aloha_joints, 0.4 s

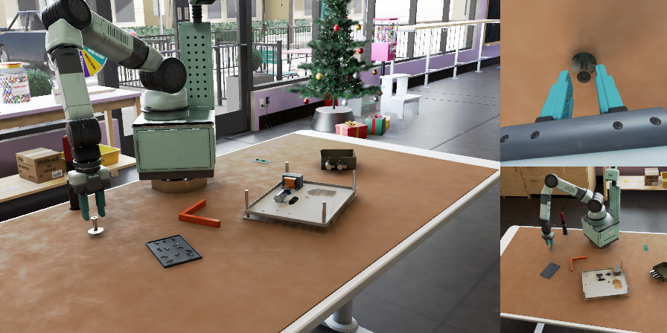R joints 46 54 28 116 -61 26 -4, 387 -195 61, 0 0 -100, -56 83 0, 32. Camera 1654 178 572, -95 4 -30, 5 100 -2
[0.803, 0.947, 0.495, 2.022, -1.068, 0.459, -0.063, 0.34]

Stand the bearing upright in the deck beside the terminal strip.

[0.779, 0.970, 0.465, 2.013, -1.091, 0.434, -0.039, 0.34]
